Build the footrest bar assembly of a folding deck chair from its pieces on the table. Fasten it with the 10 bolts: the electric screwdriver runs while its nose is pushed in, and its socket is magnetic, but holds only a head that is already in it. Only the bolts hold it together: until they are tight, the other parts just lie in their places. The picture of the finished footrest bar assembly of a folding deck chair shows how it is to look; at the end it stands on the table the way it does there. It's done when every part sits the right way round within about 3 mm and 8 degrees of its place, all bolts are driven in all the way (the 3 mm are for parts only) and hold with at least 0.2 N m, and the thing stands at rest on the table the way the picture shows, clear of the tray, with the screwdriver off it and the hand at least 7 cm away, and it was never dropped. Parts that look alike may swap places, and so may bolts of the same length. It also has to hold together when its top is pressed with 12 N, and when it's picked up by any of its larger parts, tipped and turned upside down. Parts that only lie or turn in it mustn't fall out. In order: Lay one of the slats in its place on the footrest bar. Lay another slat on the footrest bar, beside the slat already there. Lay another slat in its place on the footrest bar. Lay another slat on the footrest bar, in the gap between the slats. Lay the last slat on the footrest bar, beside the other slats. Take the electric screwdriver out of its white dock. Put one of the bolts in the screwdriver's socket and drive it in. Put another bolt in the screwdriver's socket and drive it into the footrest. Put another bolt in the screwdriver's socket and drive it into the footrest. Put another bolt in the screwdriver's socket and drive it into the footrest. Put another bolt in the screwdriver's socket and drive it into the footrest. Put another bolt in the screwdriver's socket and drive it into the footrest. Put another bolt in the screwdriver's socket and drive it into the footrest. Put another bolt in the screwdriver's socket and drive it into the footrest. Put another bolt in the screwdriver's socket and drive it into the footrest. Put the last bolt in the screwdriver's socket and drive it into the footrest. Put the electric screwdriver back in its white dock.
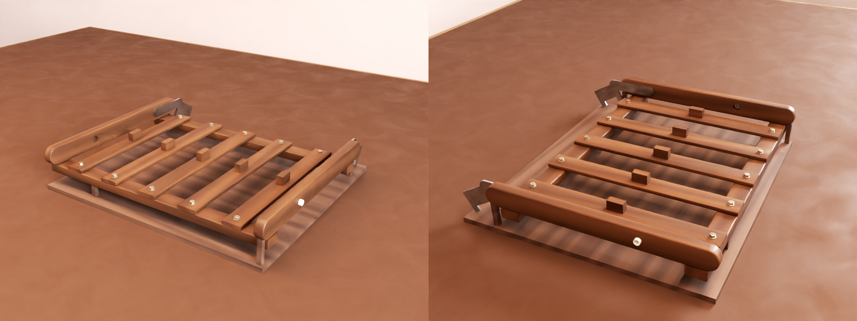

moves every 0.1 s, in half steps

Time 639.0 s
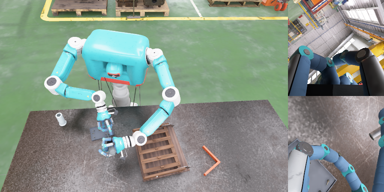C549 R456755396523574437413487453000t500495611i577500622m500505611r425500622e374714450 L454727352406501467533520408000t500503615i506500579m500489578r493500578e548701423

Li494500440m500488439r486500438
Li497500439m500489438r487500437
Li496500441m500488439r486500439
Li497500440m500489438r486500438
Li496500441m500488439r487500437
Li495500439m500489438r486500439
Li498500439m500488439r486500438
Li496500440m500489438r487500437
Li495500439m500488439r486500439
Li494500440m500489438r486500438
Li497500439m500488439r487500437
Li496500441m500489438r486500439
Li497500440m500488439r486500438
Li496500441m500489438r487500437
Rt500510492 Li495500439m500488439r486500439
Li498500439m500489438r486500438
Rm500483485 Li496500440m500488439r487500437
Li495500439m500489438r486500439
Li494500440m500488439r486500438
Li497500439m500489438r487500437
Li496500441m500488439r486500439
Rt500510491 Li497500440m500489438r486500438
Li496500441m500488439r487500437
Li495500439m500489438r486500439
Li498500439m500488439r486500438
Li496500440m500489438r487500437
Li495500439m500488439r486500439
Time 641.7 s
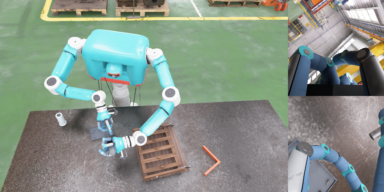C549 R456755396523574437413487453000t500495611i577500622m500505611r425500622e374714450 L454727352406501467533520408000t500503615i506500579m500489578r493500578e548701423

Li494500440m500489438r486500438
Li497500439m500488439r487500437
Li496500441m500489438r486500439
Li497500440m500488439r486500438
Li496500441m500489438r487500437
Li495500439m500488439r486500439
Li498500439m500489438r486500438
Li496500440m500488439r487500437
Li495500439m500489438r486500439
Li494500440m500488439r486500438
Li497500439m500489438r487500437
Li496500441m500488439r486500439
Li497500440m500489438r486500438
Li496500441m500488439r487500437
Li495500439m500489438r486500439
Li498500439m500488439r486500438
Li496500440m500489438r487500437
Li495500439m500488439r486500439
Li494500440m500489438r486500438
Li497500439m500488439r487500437
Li496500441m500489438r486500439
Li497500440m500488439r486500438
Li496500441m500489438r487500437
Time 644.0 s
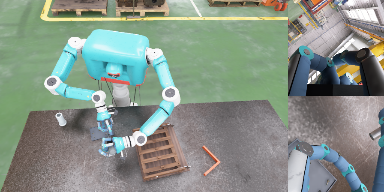C549 R456755396523574437413487453000t500495611i577500622m500505611r425500622e374714450 L454727352406501467533520408000t500503615i506500579m500489578r493500578e548701423

Li495500439m500488439r486500439
Li498500439m500489438r486500438
Li496500440m500488439r487500437
Li495500439m500489438r486500439
Li494500440m500488439r486500438
Li497500439m500489438r487500437
Li496500441m500488439r486500439
Li497500440m500489438r486500438
Li496500441m500488439r487500437
Li495500439m500489438r486500439
Li498500439m500488439r486500438
Li496500440m500489438r487500437
Li495500439m500488439r486500439
Li494500440m500489438r486500438
Li497500439m500488439r487500437
Li496500441m500489438r486500439
Li497500440m500488439r486500438
Li496500441m500489438r487500437
Li495500439m500488439r486500439
Li498500439m500489438r486500438
Rm500483484 Li496500440m500488439r487500437
Li495500439m500489438r486500439
Li494500440m500488439r486500438
Li497500439m500489438r487500437
Li496500441m500488439r486500439
Li497500440m500489438r486500438
Li496500441m500488439r487500437
Li495500439m500489438r486500439
Li498500439m500488439r486500438
Li496500440m500489438r487500437
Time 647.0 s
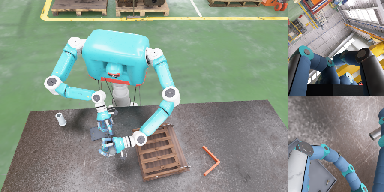C549 R456755396523574437413487453000t500495611i577500622m500505611r425500622e374714450 L454727352406501467533520408000t500503615i506500579m500489578r493500578e548701423

R500494497498502504500 Li495500439m500488439r486500439
R501490492497504507500e513486491 Li494500440m500489438r486500438
R506484484497508510500 Li497500439m500488439r487500437
R507478475495510513500 Li496500441m500489438r486500439
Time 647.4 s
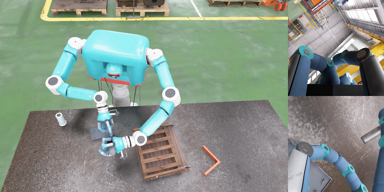C549 R456753393516574435412481457000t500495611i577500622m500505611r425500622e377712448 L454727352406501467533520408000t500503615i506500579m500489578r493500578e548701422

R509476474495510513500 Li497500440m500488439r486500438
R508480477496508512500 Li496500441m500489438r487500437
R506486484497506507500 Li495500439m500488439r486500439
R501492492 L500496503i498500439m500489438r486500438
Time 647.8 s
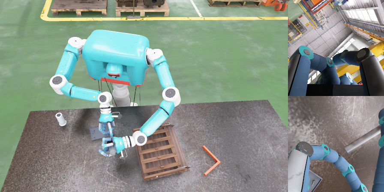C549 R457750388507573432411474462000t500495611i577500622m500505611r425500622e384708447 L454727352406501467533520408000t500503615i506500579m500489578r493500578e548701422

R500492497 Li496500440m500488439r487500437
Li495500439m500489438r486500439
Li494500440m500488439r486500438
R500496503 Li497500439m500489438r487500437
Li496500441m500488439r486500439
Li497500440m500489438r486500438
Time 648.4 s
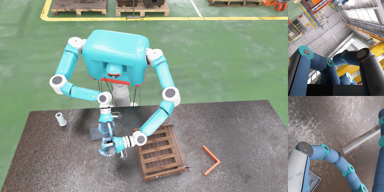C549 R457750388508573432411474462000t500495611i577500622m500505611r425500622e384708446 L454727352406501467533520408000t500503615i506500579m500489578r493500578e548701422

Li496500441m500488439r487500437
Li495500439m500489438r486500439
Li498500439m500488439r486500438
Li496500440m500489438r487500437
Li495500439m500488439r486500439
Li494500440m500489438r486500438
Li497500439m500488439r487500437
Li496500441m500489438r486500439
Li497500440m500488439r486500438
Li496500441m500489438r487500437
Li495500439m500488439r486500439
Li498500439m500489438r486500438
Li496500440m500488439r487500437
Li495500439m500489438r486500439
Li494500440m500488439r486500438
Li497500439m500489438r487500437
Li496500441m500488439r486500439
Li497500440m500489438r486500438
Li496500441m500488439r487500437
Li495500439m500489438r486500439
Li498500439m500488439r486500438
Li496500440m500489438r487500437
Li495500439m500488439r486500439
Li494500440m500489438r486500438
Li497500440m500488439r487500437
Li496500441m500489438r486500439
Li497500440m500488439r486500438
Li496500441m500489438r487500437
Li495500439m500488439r486500439
Li498500439m500489438
Li496500440m500488439r487500437
Li495500439m500489438r486500439
Li494500440m500488439
Li497500440m500489438r487500437
Li496500441m500488439r486500439
Li497500440m500489438r486500438
Li496500441m500488439r487500437
Li495500439m500489438r486500439
Li498500439m500488439
Li496500440m500489438r487500437
Li495500439m500488439r486500439
Li494500440m500489438
Li497500440m500488439r487500437
Li496500441m500489438r486500439
Li497500440m500488439r486500438
Li496500441m500489438r487500437
Li495500439m500488439r486500439
Li498500439m500489438
Li496500440m500488439r487500437
Li495500439m500489438r486500439
Li494500440m500488439
Li497500440m500489438r487500437
Li496500441m500488439r486500439
Li497500440m500489438r486500438
Li496500441m500488439r487500437
Li495500439m500489438r486500439
Li498500439m500488439
Li496500440m500489438r487500437
Li495500439m500488439r486500439
Li494500440m500489438
Li497500440m500488439r487500437
R501496502502496496500 Li496500441m500489438r486500439
R502496499503492490500 Li497500440m500488439
R500494497502492489500 Li496500441m500489438r487500437
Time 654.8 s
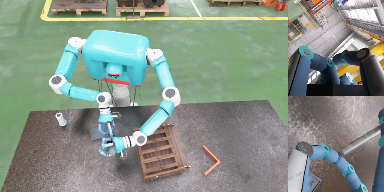C549 R458749388512574434411478459000t500495611i577500622m500505611r425500622e383709447 L454727352406501467533520408000t500503615i506500579m500489578r493500578e548701422

R499492498501494492500 Li495500439m500488439r486500439
R500494500 Li498500439m500489438
R500496500 Li496500440m500488439r487500437
R499498498 Li495500439m500489438r486500439
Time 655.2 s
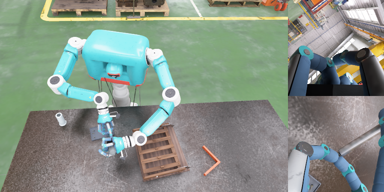C549 R458749387517574435412481457000t500495611i577500622m500505611r425500622e381709447 L454727352406501467533520408000t500503615i506500579m500489578r493500578e548701422

R499498498 Li494500440m500488439
R499498498503500500500 Li497500440m500489438r487500437
R499496498506502501500 Li496500441m500488439r486500439
R502496499508502501500e511488495 Li497500440m500489438
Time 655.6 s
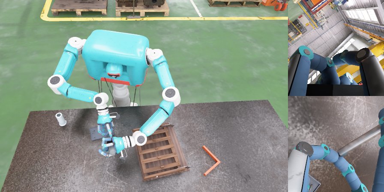C549 R457749386516575436412482457000t500495611i577500622m500505611r425500622e381709447 L454727352406501467533520408000t500503615i506500579m500489578r492500578e548701422

R502496499512504504500 Li496500441m500488439r487500437
R503494500515504504500 Li495500439m500489438r486500439
R503492500516504501500t500510492 Li498500439m500488439
R501494502510502500500 L500494503502500499500i496500440m500489438r487500437
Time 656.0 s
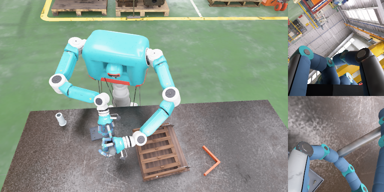C549 R458749386513582444411485457000t500495611i577500622m500505611r425500622e385706446 L454727352406501467533520408000t500503615i506500579m500489578r492500578e548702422

Li495500439m500488439r486500439
Li494500440m500489438
Li497500440m500488439r487500437
Li496500441m500489438r486500439
Li497500440m500488439
Li496500441m500489438r487500437
Li495500439m500488439r486500439
Li498500439m500489438
Li496500440m500488439r487500437
Li495500439m500489438r486500439
Li494500440m500488439
Li497500440m500489438r487500437
Li496500441m500488439r486500439
Li497500440m500489438
Li496500441m500488439r487500437
Li495500439m500489438r486500439
Li498500439m500488439
Li496500440m500489438r487500437
Li495500439m500488439r486500439
Li494500440m500489438
Li497500440m500488439r487500437
Li496500441m500489438r486500439
Li497500440m500488439
Li496500441m500489438r487500437
Li495500439m500488439r486500439
Li498500439m500489438
Li496500440m500488439r487500437
Li495500439m500489438r486500439
Li494500440m500488439
Li497500440m500489438r487500437
Li496500441m500488439r486500439
Li497500440m500489438
Li496500441m500488439r487500437
Li495500439m500489438r486500439
Li498500439m500488439
Li496500440m500489438r487500437
Li495500439m500488439r486500439
Li494500440m500489438
Li497500440m500488439r487500437
Li496500441m500489438r486500439
Li497500440m500488439
Li496500441m500489438r487500437
Li495500439m500488439r486500439
Li498500439m500489438
Li496500440m500488439r487500437
Li495500439m500489438r486500439
Li494500440m500488439
Li497500440m500489438r487500437
Li496500441m500488439r486500439
Li497500440m500489438
Li496500441m500488439r487500437
Li495500439m500489438r486500439
Li498500439m500488439
Li496500440m500489438r487500437
Li495500439m500488439r486500439
Li494500440m500489438
Li497500440m500488439r487500437
Li496500441m500489438r486500439
Li497500440m500488439
Li496500441m500489438r487500437
Li495500439m500488439r486500439
Li498500439m500489438
Li496500440m500488439r487500437
Li495500439m500489438r486500439
Li494500440m500488439
Li497500440m500489438r487500437
Li496500441m500488439r486500439
Li497500440m500489438
Li496500441m500488439r487500437
Li495500439m500489438r486500439
Li498500439m500488439
Li496500440m500489438r487500437
Li495500439m500488439r486500439
Li494500440m500489438
Li497500440m500488439r487500437
Li496500441m500489438r486500439
Li497500440m500488439
Li496500441m500489438r487500437
Li495500439m500488439r486500439
Li498500439m500489438
Li496500440m500488439r487500437
Li495500439m500489438r486500439
Li494500440m500488439
Li497500440m500489438r487500437
Li496500441m500488439r486500439
Li497500440m500489438
Li496500441m500488439r487500437
Li495500439m500489438r486500439
Li498500439m500488439
Li496500440m500489438r487500437
Li495500439m500488439r486500439
Li494500440m500489438
Li497500440m500488439r487500437
Li496500441m500489438r486500439
Li497500440m500488439
Li496500441m500489438r487500437
Li495500439m500488439r486500439
Li498500439m500489438
Li496500440m500488439r487500437
Li495500439m500489438r486500439
Li494500440m500488439
Li497500440m500489438r487500437
Li496500441m500488439r486500439
Li497500440m500489438
Li496500441m500488439r487500437
Li495500439m500489438r486500439
Li498500439m500488439
Li496500440m500489438r487500437
Li495500439m500488439r486500439
Li494500440m500489438
Li497500440m500488439r487500437
Li496500441m500489438r486500439
Li497500440m500488439
Li496500441m500489438r487500437
Li495500439m500488439r486500439
Li498500439m500489438
Li496500440m500488439r487500437
Li495500439m500489438r486500439
Li494500440m500488439
Li497500440m500489438r487500437
Rm500483483 Li496500441m500488439r486500439
Li497500440m500489438
Li496500441m500488439r487500437
Li495500439m500489438r486500439
Li498500439m500488439
Li496500440m500489438r487500437
Li495500439m500488439r486500439
Li494500440m500489438
Li497500440m500488439r487500437
Li496500441m500489438r486500439
Li497500440m500488439
Li496500441m500489438r487500437
Li495500439m500488439r486500439
Li498500439m500489438
Li496500440m500488439r487500437
Li495500439m500489438r486500439
Li494500440m500488439
Li497500440m500489438r487500437
Li496500441m500488439r486500439
Li497500440m500489438
Li496500441m500488439r487500437
Li495500439m500489438r486500439
Li498500439m500488439
Li496500440m500489438r487500437
Li495500439m500488439r486500439
Li494500440m500489438
Li497500440m500488439r487500437
Li496500441m500489438r486500439
Li497500440m500488439
Li496500441m500489438r487500437
Li495500439m500488439r486500439
Li498500439m500489438
Li496500440m500488439r487500437
Li495500439m500489438r486500439
Li494500440m500488439
Li497500440m500489438r487500437
Li496500441m500488439r486500439
Li497500440m500489438
Li496500441m500488439r487500437
Li495500439m500489438r486500439
Li498500439m500488439
Li496500440m500489438r487500437
Li495500439m500488439r486500439
Li494500440m500489438
Li497500440m500488439r487500437
Li496500441m500489438r486500439
Li497500440m500488439
Li496500441m500489438r487500437
Li495500439m500488439r486500439
Li498500439m500489438
Li496500440m500488439r487500437
Li495500439m500489438r486500439
Li494500440m500488439
Li497500440m500489438r487500437
Li496500441m500488439r486500439
Li497500440m500489438
Li496500441m500488439r487500437
Li495500439m500489438r486500439
Li498500439m500488439
Li496500440m500489438r487500437
Li495500439m500488439r486500439
Rm500484484 Li494500440m500489438
R501498502t500505497m500491493 Li497500440m500488439r487500437
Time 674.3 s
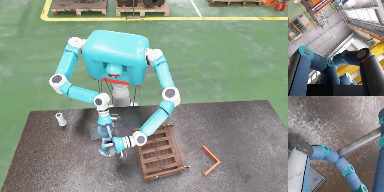C549 R458749386513583445411485457000t500495611i577500622m500505611r425500622e385706446 L454727352406501467533520408000t500503615i506500579m500489578r492500578e548701422

Rt500499500m500499500 Li496500441m500489438r486500439
Rt500498500m500502500 Li497500440m500488439
Rt500497500m500503500 Li496500441m500489438r487500437
Rt500496500m500504500 Li495500439m500488439r486500439
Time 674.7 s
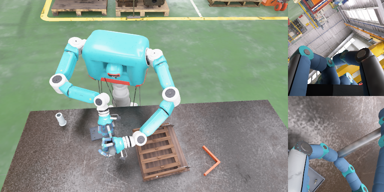C549 R458749386513583445411485457000t500493611i577500622m500506611r425500622e385706446 L454727352406501467533520408000t500503615i506500579m500489578r492500578e548701422

Rt500497500i501500499m500504500r499500499 Li498500439m500489438
Rt500499500m500504500 Li496500440m500488439r487500437
Ri503500499m500502500r497500499 Li495500439m500489438r486500439
R499496506i510500495r491500496 L503494500i494500440m500488439
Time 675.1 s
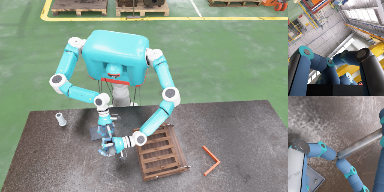C549 R458749386513583445411485457006t500490611i578500621m500510611r424500621e385706446 L454727352406501467533521408000t500503615i506500579m500489578r492500578e548701422

R497496510i513500492r486500492 L503492498i497500440m500489438r487500437
R494494519501500502500i512500491 L511484492498498497500i496500441m500488439r486500439
R491492529504500502500i508500494r490500493 L521478488495498493500i497500440m500489438
R482492537508494504500i506500495r493500495 L539470485490496490500i496500441m500488439r487500437
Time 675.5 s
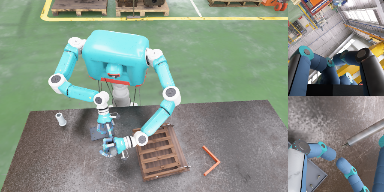C549 R457748390512584447411485457006t500491611i589500615m500510611r411500614e383706446 L456725350406502466534518408000t500503615i506500579m500489578r492500578e549699422

R471492542517488510500r495500496 L557466487484494484500i495500439m500489438r486500439
R462500546526480516500i505500495r496500497e471482503 L575468489478492479500i498500439m500488439
R454512547534474518500i506500495 L586472491473490475500i496500440m500489438r487500437
R453530545538472520500r498500498 L594478491471490472500i495500439m500488439r486500439e559460525
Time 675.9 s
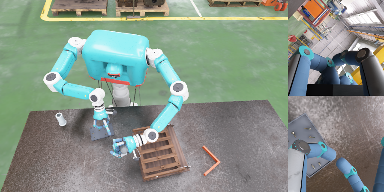C549 R448750400509593464420486442006t500491611i592500612m500510611r405500609e377703447 L472720347409509459541498409000t500503615i506500579m500489578r492500578e560692426

R460548540539472517500i503500497r499500499 L597482493471490469500i494500440m500489438
R468560535535474515500i502500498 L601488495471490469500i497500440m500488439r487500437
R471564528530478511500e503522505 L603494497469492470500i496500441m500489438r486500439
R477560523523482508500 L603500497471492469500i497500440m500488439
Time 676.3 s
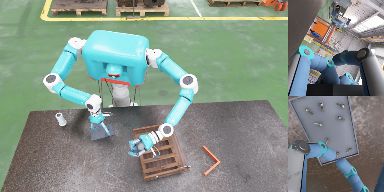C549 R440763407502600491434495425006t500491611i596500609m500510611r404500608e376708448 L494718345416519449544468416000t500503615i506500579m500489578r492500578e573686433

R481552518516488506500 L600504493470492467500i496500441m500489438r487500437
R486538512510492503500 L597512493471492466500m500488439r486500439
R492520506506496501500 L595514492473492468500i498500439m500489438e533498526
R497508502 L590520493474492470500i496500441m500488439r487500437
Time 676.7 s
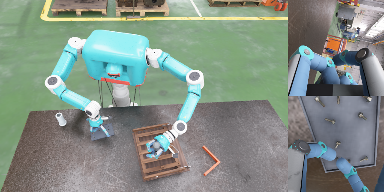C549 R437772410500600500440500420006t500491611i596500608m500510611r404500608e376712449 L516721343425526439537441429000t500503615i506500579m500489578r492500578e581684440

L587524492474494470500i495500439m500489438r486500439
L579524494478494472500i494500440m500488439e520510518
L565520496481494477500i497500440m500489438r487500437
L548514498487496482500i495500441m500488439r486500439
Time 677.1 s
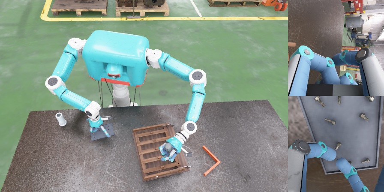C549 R437773410500600500440500420006t500491611i596500608m500510611r404500608e376713449 L534728342433529431526423442000t500503615i506500579m500489578r492500578e586688445

L533506499491498487500i497500440m500489438
L518502502i497500439m500488439r487500437
L507498503499498496500i494500439m500489438r486500439
Li498500439m500488439
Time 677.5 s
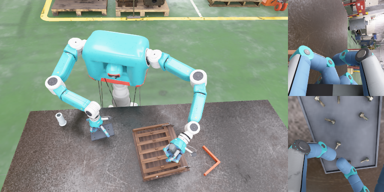C549 R437772410500600500440500420006t500491611i596500608m500510611r404500608e376713448 L539729341436530429522419446000t500503615i506500579m500489578r492500578e588689446

Li497500441m500489438r487499437
L500496503i495500439m500488439r486500439
Li494500440m500489438
Li497500440m500488439r487499437
Li496500441m500489438r486500439
Li497500440m500488439
Li497500439m500489438r487499437
Li494500439m500488439r486500439
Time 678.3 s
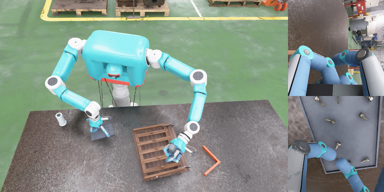C549 R437772410500600500440500420006t500491611i596500608m500510611r404500608e376713448 L538729341436530429522419446000t500503615i506500579m500489578r492500578e588689446

Li498500439m500489438
Li497500441m500488439r487499437
Li495500439m500489438r486500439
Li494500440m500488439
Li497500440m500489438r487499437
Li496500441m500488439r486500439
Li497500440m500489438
Li497500439m500488439r487499437
Li494500439m500489438r486500439
Li498500439m500488439
Li497500441m500489438r487499437
Li495500439m500488439r486500439
Li494500440m500489438
Li497500440m500488439r487499437
Li496500441m501489438r486500439
Li497500440m500488439
Li497500439m501489438r487499437
Li494500439m500488439r486500439
Li498500439m501489438
Li497500441m500488439r487499437
Li495500439m501489438r486500439
Li494500440m500488439
Li497500440m501489438r487499437
Li496500441m500488439r486500439
Li497500440m501489438
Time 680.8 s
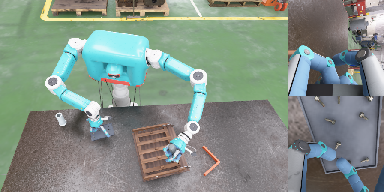C549 R437772410500600500440500420006t500491611i596500608m500510611r404500608e376713448 L538729341436530429522419446000t500503615i506500579m500489578r492500578e588689446

Li497500439m500488439r487499437
Li494500439m501489438r486500439
Li498500439m500488439
Li497500441m501489438r487499437
Li495500439m500488439r486500439
Li494500440m501489438
Li497500440m500488439r487499437
Li496500441m501489438r486500439
Li497500440m500488439
Li497500439m501489438r487499437
Li494500439m500488439r486500439
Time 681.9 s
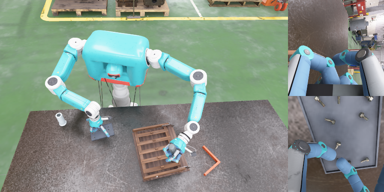C549 R437772410500600500440500420006t500491611i596500608m500510611r404500608e376713448 L538729341436530429522419446000t500503615i506500579m500489578r492500578e588689446

Li498500439m501489438
Li497500441m500488439r487499437
Li495500439m501489438r486500439
Li494500440m500488439
Li497500440m501489438r487499437
Li496500441m500488439r486500439
Li494500439m501489438
Li496500441m500488439r487499437
Li495500439m501489438r486500439
Li498500439m501488439
Li496500441m501489438r487499437
Li495500439m501488439r486500439
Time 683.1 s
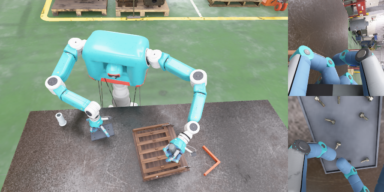C549 R437772410500600500440500420006t500491611i596500608m500510611r404500608e376713448 L538729341436530429522419446000t500503615i506500579m500489578r492500578e588689446

L508494504501502504500i494500441m501489438
L516492506500502510500i497500440m501488439r487499437
L528490505499500520500i496500441m501489438r486499439
L538486505498500528500i497500440m501488439
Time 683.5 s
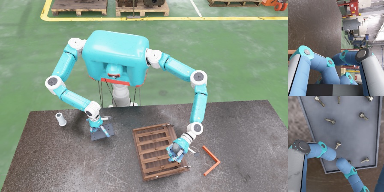C549 R437772410500600500440500420006t500491611i596500608m500510611r404500608e376713448 L543728342433521429531421447000t500503615i506500579m500489578r492500578e589691447

L543488506497500534500i496500441m501489438r487499437
L543490506497500534500m501488439r486499439
L535496505498500528500i498500439m501489438
L523502501498500521500i496500441m501488439r487499437
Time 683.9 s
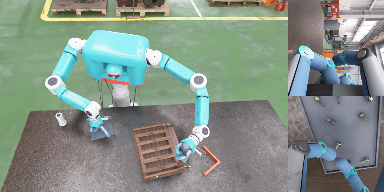C549 R437772410500600500440500420006t500491611i596500608m500510611r404500608e376713448 L551727343430503429549429449000t500503615i506500579m500489578r492500578e590699449

L511504502i495500439m501489438r486499439
L504504502500500503500i494500441m501488439
Li497500440m501489438r487499437
L500498503i495500441m501488439r486499439
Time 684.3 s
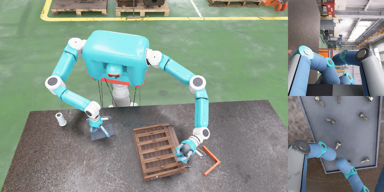C549 R437772410500600500440500420006t500491611i596500608m500510611r404500608e376713448 L552729342430500429551431449000t500503615i506500579m500489578r492500578e590702448

Li497500440m501489438
Li497500439m501488439r487499437
Li495500439m501489438r486499439
Li498500439m501488439
Li497500441m501489438r487499437
Li495500439m501488439r486499439
Li494500441m501489438
Li497500440m501488439r487499437
Li496500441m501489438r486499439
Li494500439m501488439
Li496500441m501489438r487499437
Li495500439m501488439r486499439
Li498500440m501489438
Li496500441m501488439r487499437
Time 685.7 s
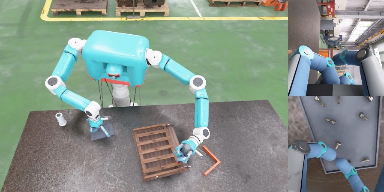C549 R437772410500600500440500420006t500491611i596500608m500510611r404500608e376713448 L552729342430500429551431449000t500503615i506500579m500489578r492500578e590702448

Li495500439m501489438r486499439
Li494500441m501488439
Li497500440m501489438r487499437
Li496500441m501488439r486499439
Li497500440m501489438
Li496500441m501488439r487499437
Lm501489438r486499439
Li498500439m501488439
Li496500441m501489438r487499437
Li495500439m501488439r486499439
Li494500441m501489438
Li497500440m501488439r487499437
Li495500441m501489438r486499439
Li497500440m501488439
Li497500439m501489438r487499437
Li495500439m501488439r486499439
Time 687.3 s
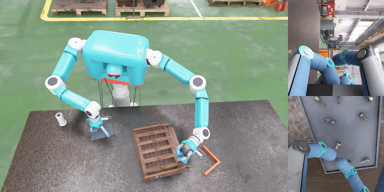C549 R437772410500600500440500420006t500491611i596500608m500510611r404500608e376713448 L552729342430500429551431449000t500503615i506500579m500489578r492500578e590702448

L500496503i498500439m501489438
Li497500441m501488439r487499437
L500498503i495500439m501489438r486499439
L500498503i494500441m501488439
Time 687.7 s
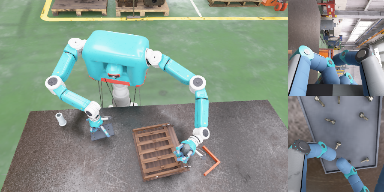C549 R437772410500600500440500420006t500491611i596500608m500510611r404500608e376713448 L552729343430500429551431449000t500503615i506500579m500489578r492500578e590702448

L500500503i497500440m501489438r487499437
Li496500441m501488439r486499439
L498498504i494500439m501489438
L498498504i496500441m501488439r487499437
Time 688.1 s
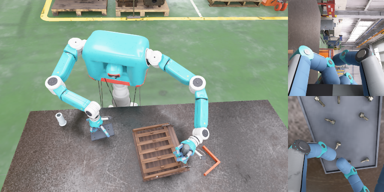C549 R437772410500600500440500420006t500491611i596500608m500510611r404500608e376713448 L552730343430500429551431449000t500503615i506500579m500489578r492500578e590702448

L500500503i495500439m501489438r486499439
L501500502i498500440m501488439
L500496503i496500441m501489438r487499437
L501496502i495500439m501488439r486499439
Li494500441m501489438
